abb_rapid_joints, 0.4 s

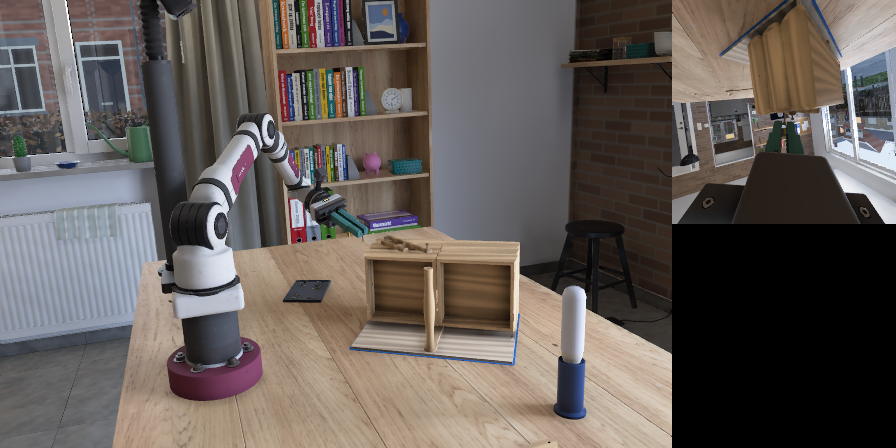R joints -58 57 76 -98 127 -71, 352 204 191, 37 -88 -29, 93 32 21, 6. Camera -18 -1036 523, 24 94 -23, 96 -26 -6
MoveAbsJ [-58.0,56.6,75.9,-98.1,127.5,-70.6], vmax, fine, tool0;
g_MoveTo 6.1;

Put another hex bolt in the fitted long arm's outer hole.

MoveAbsJ [-54.5,59.6,72.5,-111.8,140.1,-91.8], vmax, fine, tool0;
g_MoveTo 0.0;
